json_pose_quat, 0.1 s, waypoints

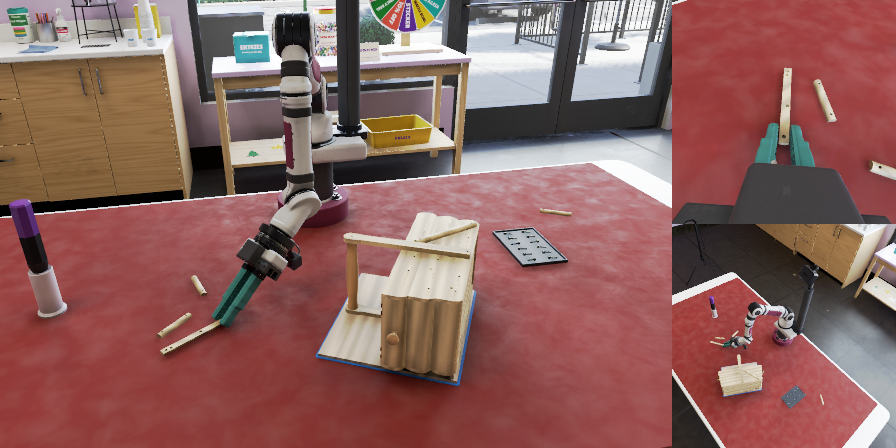R 407 -216 14, 42 -64 -64, -83 -56 1, 13. Camera 1202 -152 570, -88 15 -45, 18 98 -2
{"arm": {"position": [0.407, -0.216, 0.014], "rotation": [0.202, 0.800, -0.425, 0.372], "gripper": 0.013}}

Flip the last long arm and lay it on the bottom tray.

{"arm": {"position": [0.407, -0.215, 0.015], "rotation": [0.195, 0.801, -0.424, 0.375], "gripper": 0.008}}
